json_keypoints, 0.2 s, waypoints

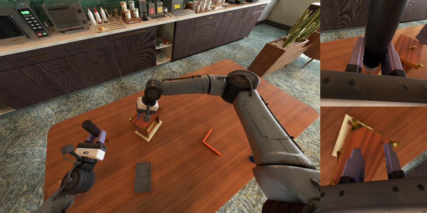R 530 -87 274, -2 41 -91, 31 87 38, 36. L 512 126 309, 87 -49 -1, -49 -87 0, 30. Base. Head -27 54. Camera 225 -33 764, 52 -27 -81, -45 -89 0
{"right": {"points": [532.5, -136.6, 383.7, 521.4, -111.5, 263.6, 538.6, -63.1, 285.1]}, "left": {"points": [408.2, 185.6, 309.6, 500.1, 104.6, 308.9, 524.8, 147.9, 309.0]}, "base": [0.0, 0.0, 0.000], "head": [-0.471, 0.942]}

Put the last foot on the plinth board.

{"right": {"points": [543.6, -137.6, 399.0, 544.6, -138.7, 275.8, 538.8, -84.7, 287.9]}, "left": {"points": [409.1, 186.6, 310.5, 507.9, 117.8, 309.8, 517.9, 135.1, 309.8]}, "base": [0.4, -0.3, 0.000], "head": [-0.473, 0.941]}
